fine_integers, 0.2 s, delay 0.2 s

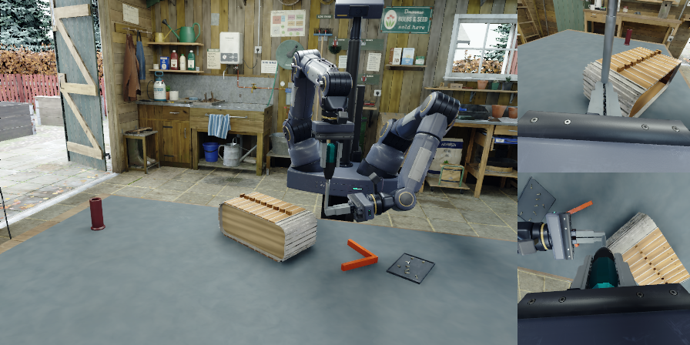R 559 -54 308, 0 1 -100, 36 -93 -1, 31. L 553 -44 156, 24 -95 -18, -97 -24 0, 2. Base. Camera 1608 -47 567, -94 -20 -28, -21 98 3
55899,-5404,30768,-30837,-5689,10,3083,55344,-4431,15550,15344,-12050,12787,179,0,0,0

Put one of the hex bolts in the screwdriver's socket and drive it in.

55877,-5397,30841,-30809,-5679,38,0,55344,-4456,15580,15342,-12066,12788,1679,1,-1,0
